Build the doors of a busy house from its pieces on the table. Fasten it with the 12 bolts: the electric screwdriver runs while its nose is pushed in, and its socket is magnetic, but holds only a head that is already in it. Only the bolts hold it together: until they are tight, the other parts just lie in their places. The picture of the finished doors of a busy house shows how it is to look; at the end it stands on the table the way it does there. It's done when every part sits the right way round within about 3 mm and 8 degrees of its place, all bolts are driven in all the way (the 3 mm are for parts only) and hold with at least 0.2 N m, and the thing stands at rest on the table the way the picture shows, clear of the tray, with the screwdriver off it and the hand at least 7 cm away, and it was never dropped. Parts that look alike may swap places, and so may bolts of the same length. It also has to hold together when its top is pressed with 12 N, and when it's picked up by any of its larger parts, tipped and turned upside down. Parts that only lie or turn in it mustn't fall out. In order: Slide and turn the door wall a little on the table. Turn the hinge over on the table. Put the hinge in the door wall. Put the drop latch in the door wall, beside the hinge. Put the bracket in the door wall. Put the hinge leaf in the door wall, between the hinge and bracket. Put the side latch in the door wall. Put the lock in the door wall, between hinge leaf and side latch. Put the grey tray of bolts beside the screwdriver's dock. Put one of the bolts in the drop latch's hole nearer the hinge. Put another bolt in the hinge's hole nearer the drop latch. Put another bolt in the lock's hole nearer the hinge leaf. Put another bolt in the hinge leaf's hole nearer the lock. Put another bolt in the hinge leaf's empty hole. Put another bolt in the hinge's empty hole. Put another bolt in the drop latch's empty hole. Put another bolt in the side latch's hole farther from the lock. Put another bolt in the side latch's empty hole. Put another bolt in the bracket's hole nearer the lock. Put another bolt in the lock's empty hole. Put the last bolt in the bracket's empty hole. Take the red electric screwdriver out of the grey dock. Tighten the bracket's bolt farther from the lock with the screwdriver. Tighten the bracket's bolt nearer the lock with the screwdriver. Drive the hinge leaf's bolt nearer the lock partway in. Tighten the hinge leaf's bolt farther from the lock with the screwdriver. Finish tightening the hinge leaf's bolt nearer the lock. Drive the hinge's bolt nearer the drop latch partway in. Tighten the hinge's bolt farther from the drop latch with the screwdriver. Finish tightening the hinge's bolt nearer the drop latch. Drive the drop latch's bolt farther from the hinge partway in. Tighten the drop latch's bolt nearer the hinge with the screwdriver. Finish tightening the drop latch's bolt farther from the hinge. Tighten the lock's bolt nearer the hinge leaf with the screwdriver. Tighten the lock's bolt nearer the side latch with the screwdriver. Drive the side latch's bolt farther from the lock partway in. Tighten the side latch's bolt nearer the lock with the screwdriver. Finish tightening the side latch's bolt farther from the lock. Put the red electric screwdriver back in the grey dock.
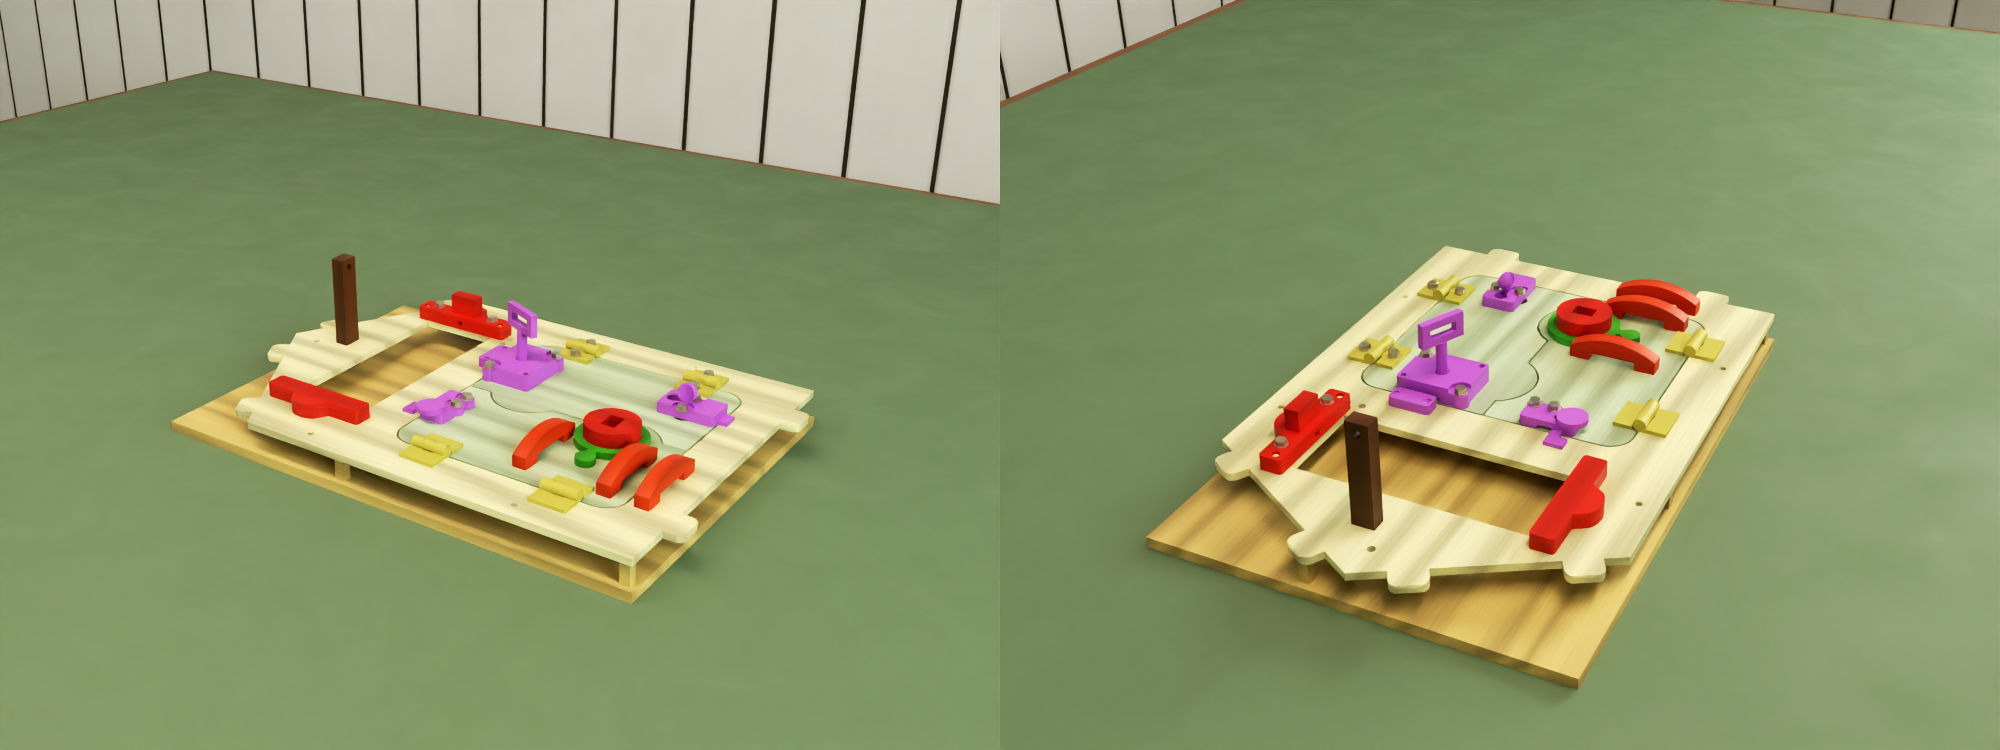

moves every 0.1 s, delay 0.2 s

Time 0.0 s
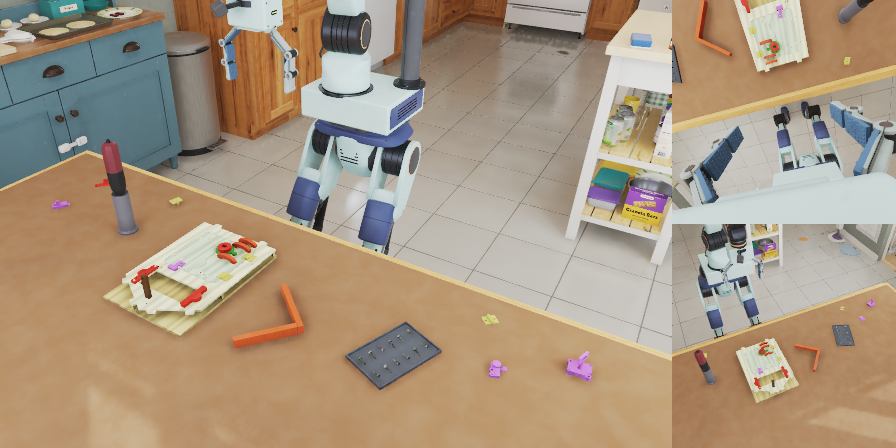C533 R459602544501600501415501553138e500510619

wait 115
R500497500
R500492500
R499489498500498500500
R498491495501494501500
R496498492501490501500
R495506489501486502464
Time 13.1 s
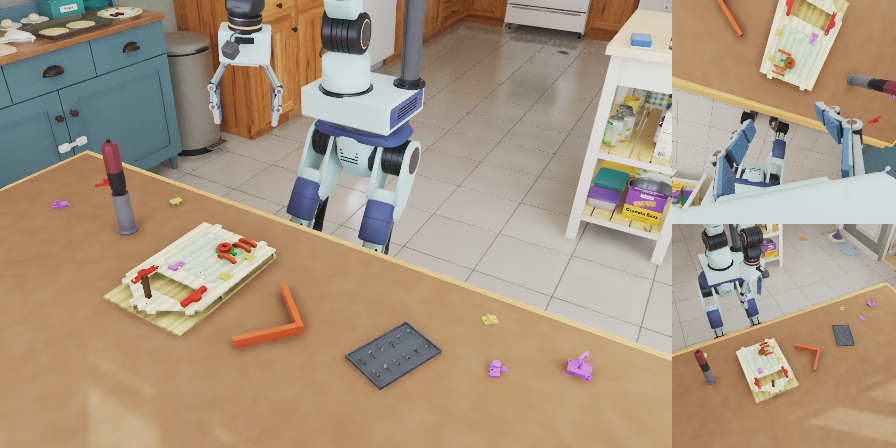C533 R453615530493599507401493491102e493516602

R495525486503483501500
R494524487503484501500
R494524487503483501500
R494525487503483501500
R494526487503483501500
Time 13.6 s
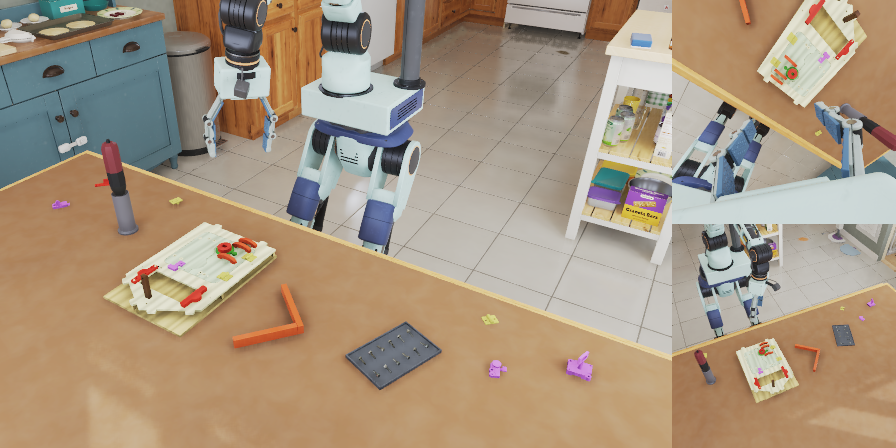C533 R449630522487599511410493456102e488523589

R493526487503483501500
R494527487504484501500
R494529486504483501500
R494530487504483501500
R494530489504485501500
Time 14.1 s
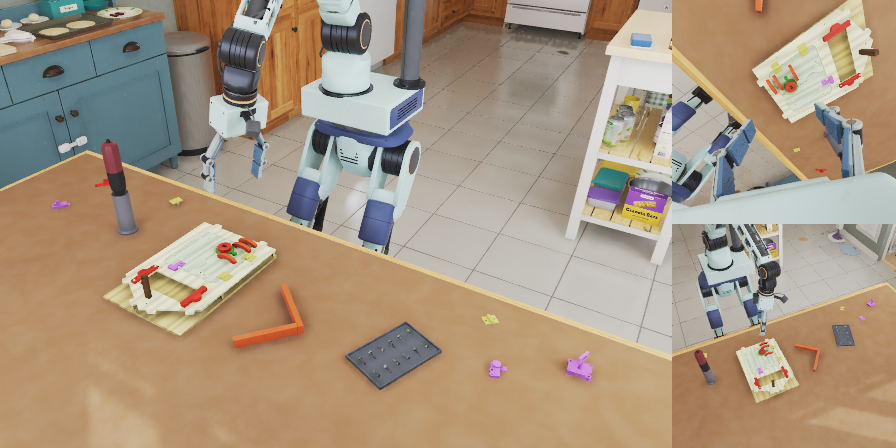C533 R446643515483598513427496432102e484530580

R495528490503487501500
R497526492502489500500
R498521495502493500500
R498518497501496500500
R499514498
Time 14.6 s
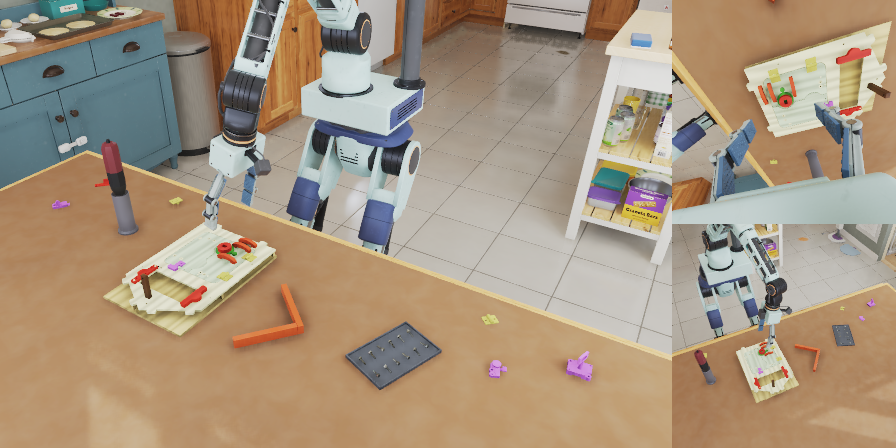C533 R444660510479596516447502415102e480542569

R499510499
R499506500
hold
hold
hold
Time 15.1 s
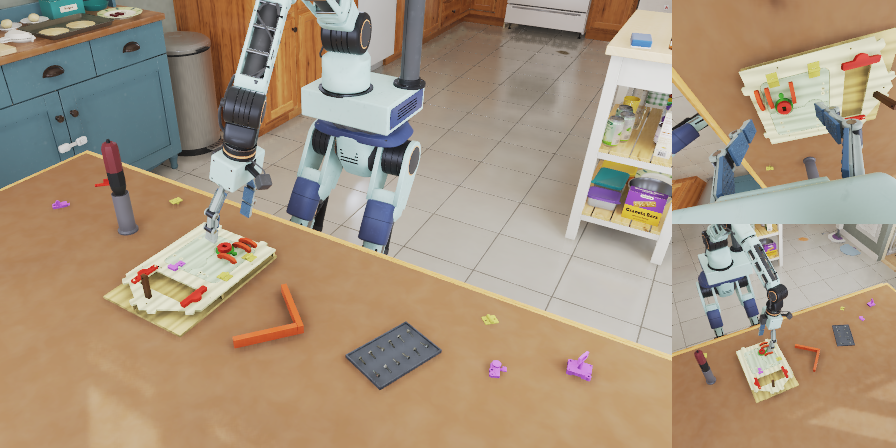C533 R443665509479597515449502414102e479545567

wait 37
R501503500
R502508500
R503513501500501501500
R504517502
R505519502499501500500
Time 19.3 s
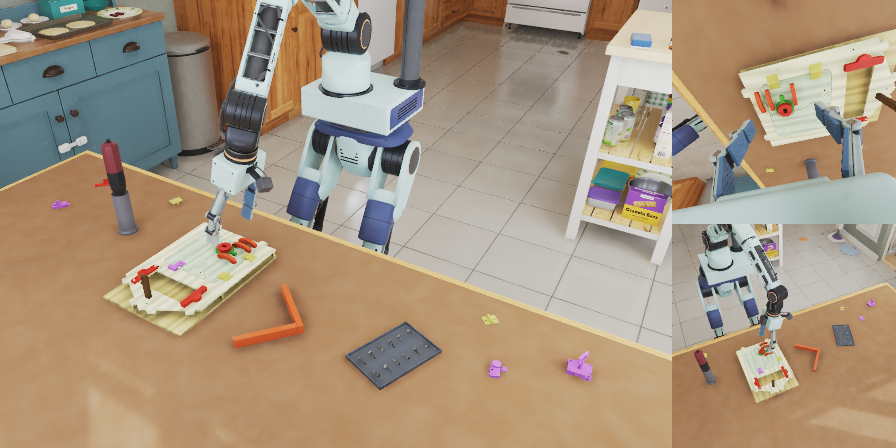C533 R444668510478596515448502415102e479546566

R505518502499501500500
R503516502
R502513501
R500509499
R500507499
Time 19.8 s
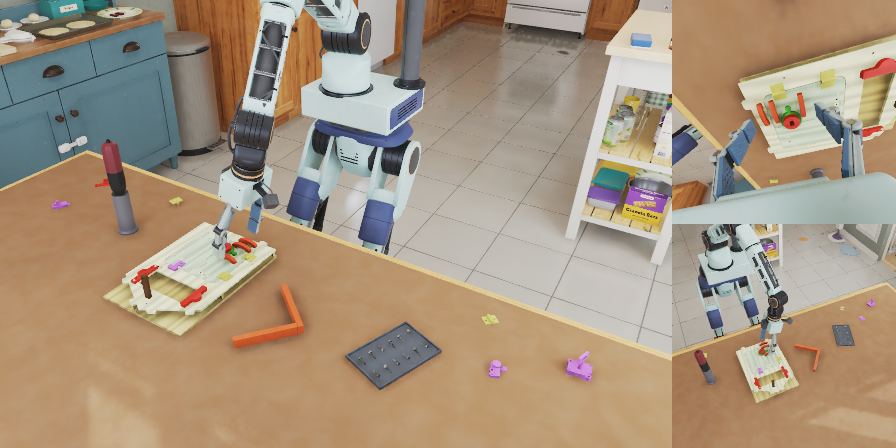C533 R446677511478596515447501415102e480550563

R500504499
hold
hold
R500500500500500500465
hold
